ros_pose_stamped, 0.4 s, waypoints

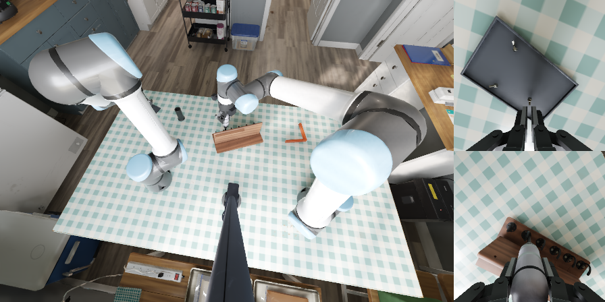R 402 89 173, 2 2 -100, 80 -60 0, 35. L 491 634 44, -4 -2 -100, 35 -94 0, 5. Camera -100 9 842, 42 6 -91, 15 -99 0
right_pose: {position: {x: 0.4016, y: 0.0892, z: 0.1726}, orientation: {x: -0.894, y: -0.448, z: -0.013, w: 0.007}}
right_gripper: {position: 0.0354}
left_pose: {position: {x: 0.4908, y: 0.6338, z: 0.0437}, orientation: {x: 0.984, y: 0.177, z: -0.024, w: 0.006}}
left_gripper: {position: 0.0053}

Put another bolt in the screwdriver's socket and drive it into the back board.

right_pose: {position: {x: 0.4017, y: 0.0876, z: 0.1694}, orientation: {x: -0.895, y: -0.447, z: -0.012, w: 0.005}}
right_gripper: {position: 0.0263}
left_pose: {position: {x: 0.4908, y: 0.6338, z: 0.0377}, orientation: {x: 0.984, y: 0.174, z: -0.029, w: 0.005}}
left_gripper: {position: 0.0077}
